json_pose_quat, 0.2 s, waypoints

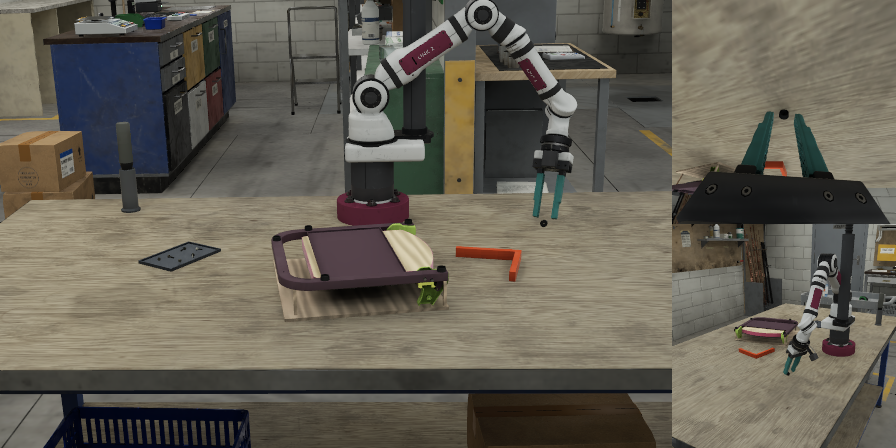R 84 389 30, 39 -17 -91, 41 91 0, 30. Camera 2108 45 635, -95 -6 -29, -5 100 -3
{"arm": {"position": [0.084, 0.389, 0.030], "rotation": [0.211, 0.203, 0.955, -0.044], "gripper": 0.030}}

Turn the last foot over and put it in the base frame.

{"arm": {"position": [0.083, 0.389, 0.024], "rotation": [0.212, 0.193, 0.957, -0.042]}}
